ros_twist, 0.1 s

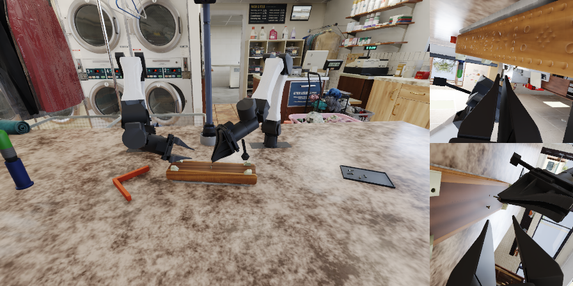R 322 -73 860, -6 93 -37, -42 31 85, 28. L 314 12 831, 31 -85 -42, 94 34 0, 6. Camera 922 -11 1167, -91 4 -41, 5 100 -1

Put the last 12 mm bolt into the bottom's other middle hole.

right_twist: {linear: {x: 0.000, y: 0.000, z: 0.000}, angular: {x: 0.00, y: 0.00, z: 0.00}}
right_gripper: {position: 0.028}
left_twist: {linear: {x: -0.003, y: -0.001, z: -0.015}, angular: {x: 0.03, y: 0.05, z: -0.02}}
left_gripper: {position: 0.003}
